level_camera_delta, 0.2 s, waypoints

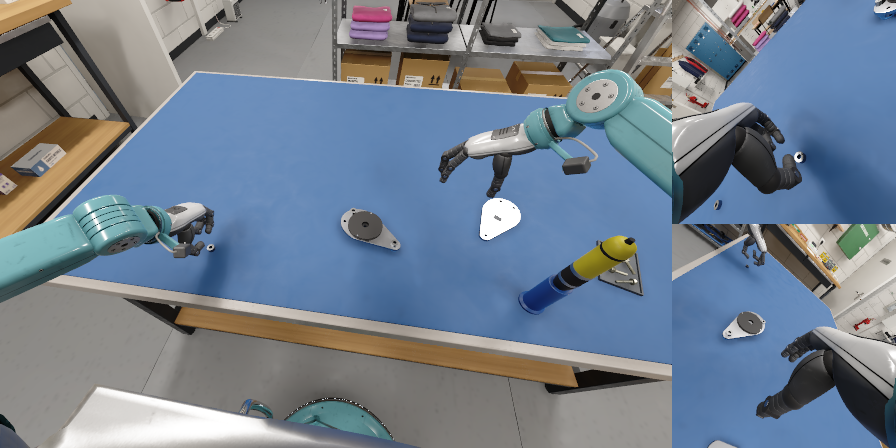R 271 392 396, 0 100 1, -88 0 48, 80, tips 16 1 126, 21 95 126, 4 97 125. L -293 509 333, 0 100 0, -15 0 -99, 12, tips 17 -28 106, 17 -66 108, 7 -44 74. Base. Head 9 53. Camera 1300, 0 80 60, 100 0 0

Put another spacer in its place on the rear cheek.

R500500500500500500501t500500500i500500500m500500500 L501512499499501500499t500500500i500500500m500500500 B500500500
